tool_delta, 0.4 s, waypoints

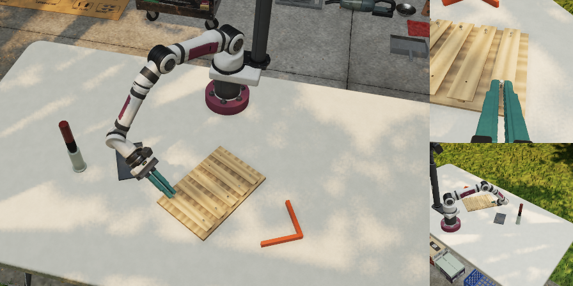R -132 1200 777, 68 58 -45, -57 4 -82, 6. Camera 1241, 1 77 63, 100 -1 0

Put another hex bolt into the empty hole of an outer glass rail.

R500500500500500500515
